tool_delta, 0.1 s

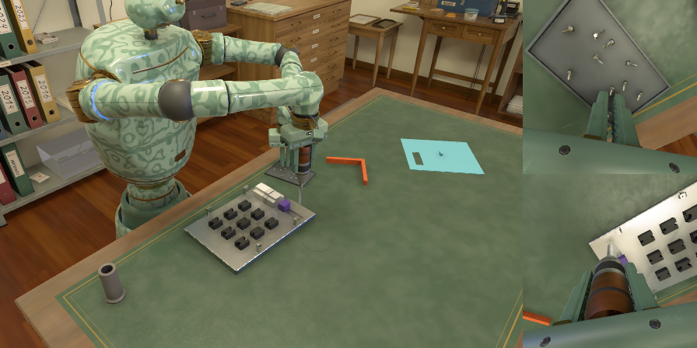R 103 576 876, 1 100 -1, -88 0 -47, 38. L 76 747 1156, 0 100 -1, -100 0 -3, 7. Base. Camera 775, 0 57 82, 100 1 0

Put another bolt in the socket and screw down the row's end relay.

R500500499500500500490 L500499504500500501502
